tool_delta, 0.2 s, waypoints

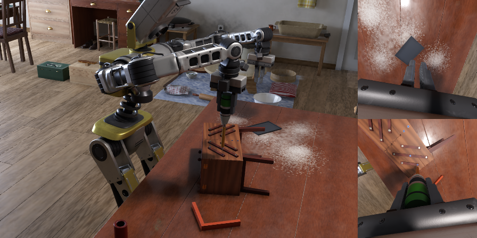R 172 552 1307, 0 100 0, 86 0 -51, 37. L 378 621 1817, -1 100 0, -87 -1 50, 12. Base. Camera 885, 1 41 91, 100 -2 0

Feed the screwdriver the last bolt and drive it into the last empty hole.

R500499498500500500463 L500500499500500500500 B499500500
